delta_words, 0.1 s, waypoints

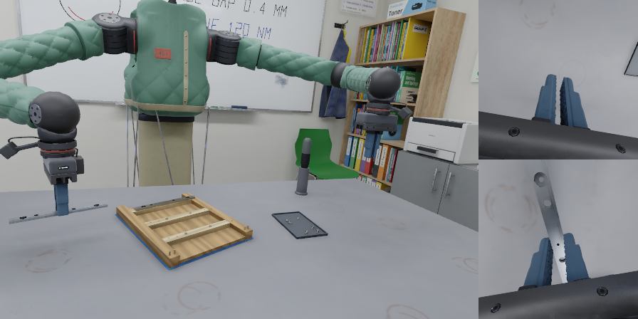R -373 281 608, -1 100 0, -62 0 78, 15. L 412 160 874, 0 100 1, -97 0 -26, 7. Camera 362, 2 23 97, 100 -7 0

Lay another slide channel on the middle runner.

R right 48 up 3 away 25 cw 1 close 15 L up 1 away 1 tipaway 0 open 1
